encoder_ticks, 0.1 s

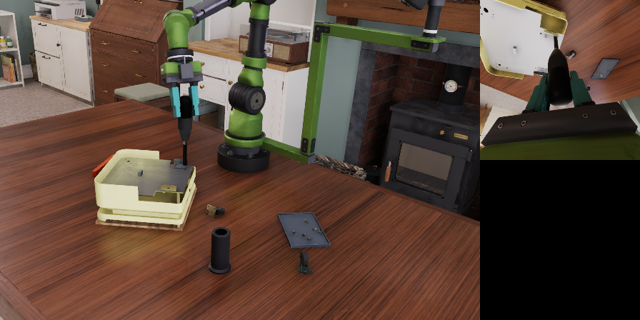R joints 6 -12 0 122 1 77 -101, 294 45 1003, 15 32 -93, -91 42 0, 37. Camera 1057 870 1362, -70 -59 -40, -66 75 5
2120,1910,2053,3434,2054,2922,897,37

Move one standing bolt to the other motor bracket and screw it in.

2119,1910,2054,3440,2058,2912,898,1
